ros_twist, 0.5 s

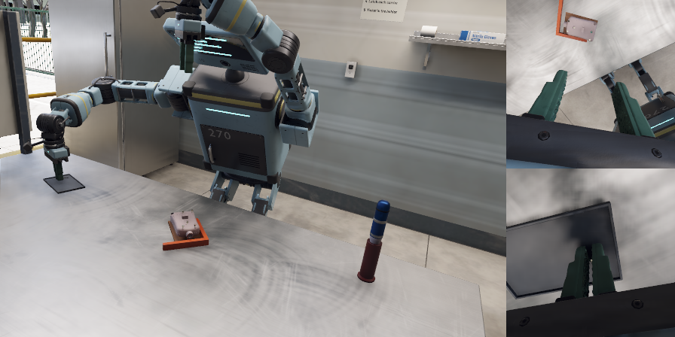R 401 -575 16, -5 2 -100, -44 -90 0, 6. L 477 -10 492, 0 0 -100, -76 -66 0, 53. Base. Camera 1410 498 603, -90 -28 -35, -33 94 10

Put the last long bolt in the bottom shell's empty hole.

right_twist: {linear: {x: 0.005, y: 0.032, z: 0.078}, angular: {x: 0.06, y: -0.08, z: 0.12}}
right_gripper: {position: 0.000}
left_twist: {linear: {x: 0.000, y: 0.000, z: 0.000}, angular: {x: 0.00, y: 0.00, z: 0.00}}
left_gripper: {position: 0.053}
cmd_vel: {linear: {x: 0.000, y: 0.000}, angular: {z: 0.000}}
